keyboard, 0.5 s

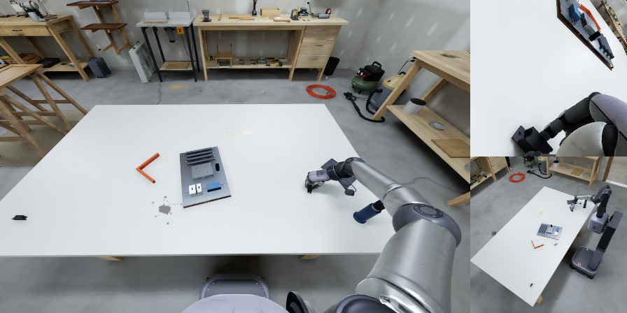R 341 655 372, 0 100 1, -97 0 26, 5, tips 13 27 104, 13 51 106, 5 37 56, -8 34 50. Base. Head 0 50. Camera 1432, 0 76 65, 100 0 0

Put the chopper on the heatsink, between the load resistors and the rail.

> r31 s1 x5 middle 0 1 -1 ring 0 2 -2
